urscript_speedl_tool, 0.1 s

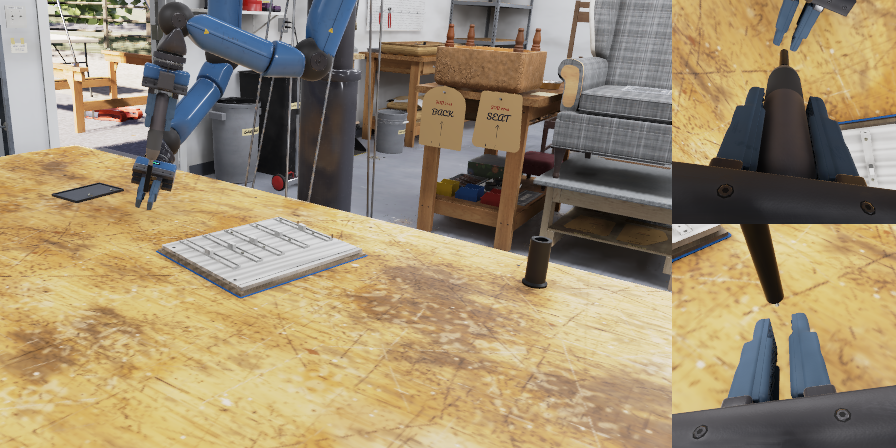R -417 438 1400, 0 44 -90, -97 -22 -11, 14. L -380 257 1400, -19 98 -10, 94 21 26, 31. Base. Camera 1244, 2 32 95, 100 -5 0

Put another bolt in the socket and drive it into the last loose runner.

speedl(in_tool([-0.029, 0.020, -0.031, 0.07, -0.13, -0.72]), a=5) # right
rq_move(208) # right
speedl(in_tool([-0.063, 0.036, -0.032, -0.06, 0.01, 0.34]), a=5) # left
rq_move(255) # left
set_base([0.000, 0.000, 0.00])
